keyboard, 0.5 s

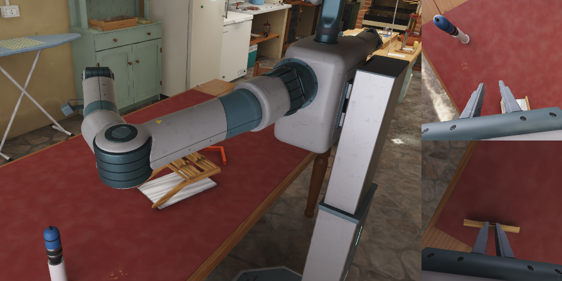R 532 800 1804, 1 100 0, -98 1 18, 17. L -270 577 908, -1 100 -1, -64 0 77, 39. Camera 1594, 3 46 89, 100 -6 0

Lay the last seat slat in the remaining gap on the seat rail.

R> a78 r30 s81 q19 x6
